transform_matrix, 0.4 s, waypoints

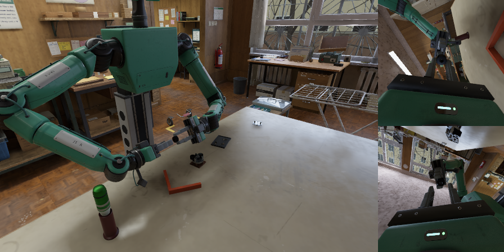R 468 -229 183, 0 100 -1, -87 -1 -50, 37. L 475 -170 185, 0 -100 1, 50 0 -86, 25. Base. Camera 1014 -663 602, -62 64 -45, 72 69 -2
right matrix: 0.500 -0.866 0.000 0.468 -0.010 -0.006 1.000 -0.229 -0.866 -0.500 -0.012 0.183; gripper: 0.037
left matrix: -0.864 0.503 0.003 0.475 -0.005 -0.003 -1.000 -0.170 -0.503 -0.864 0.005 0.185; gripper: 0.025
base: 0.000 0.000 0.000

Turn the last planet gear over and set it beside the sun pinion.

right matrix: 0.502 -0.865 -0.001 0.412 -0.008 -0.006 1.000 -0.257 -0.865 -0.502 -0.010 0.192
left matrix: -0.879 0.476 0.007 0.484 0.172 0.331 -0.928 -0.148 -0.444 -0.815 -0.373 0.160; gripper: 0.000
